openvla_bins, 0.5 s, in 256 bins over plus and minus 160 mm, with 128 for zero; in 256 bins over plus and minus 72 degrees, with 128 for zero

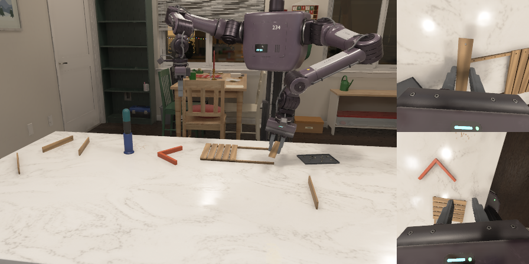R -81 -177 1409, 0 96 30, -7 -30 95, 38. L 311 70 1265, -17 92 35, -92 -28 29, 26. Base. Camera 1273, 0 -95 -30

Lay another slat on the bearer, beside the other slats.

128 128 128 128 128 128 87 55 116 175 129 111 128 48 128 128 128
